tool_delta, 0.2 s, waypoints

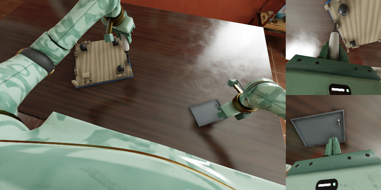R 349 530 162, 0 100 1, 93 0 36, 3. L -78 386 466, 14 95 29, -89 0 45, 30. Base. Camera 1321, 0 90 44, 100 0 0

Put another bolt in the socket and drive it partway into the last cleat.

R510493488496507503503 L496499490500501500470 B500499500
